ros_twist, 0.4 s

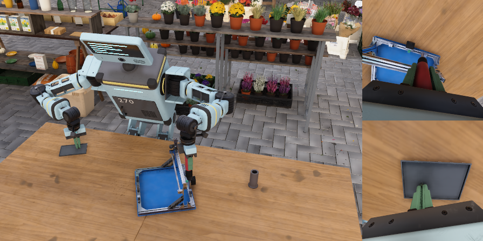R 350 -263 15, -1 0 -100, 65 -76 0, 3. L 537 443 174, 5 5 -100, 86 50 7, 31. Base. Camera 1747 778 1190, -81 -25 -53, -28 96 -2

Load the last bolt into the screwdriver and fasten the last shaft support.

right_twist: {linear: {x: 0.004, y: 0.012, z: 0.035}, angular: {x: 0.01, y: 0.00, z: 0.00}}
right_gripper: {position: 0.000}
left_twist: {linear: {x: -0.001, y: -0.002, z: 0.022}, angular: {x: 0.00, y: 0.00, z: 0.00}}
left_gripper: {position: 0.000}
cmd_vel: {linear: {x: 0.000, y: 0.000}, angular: {z: 0.000}}
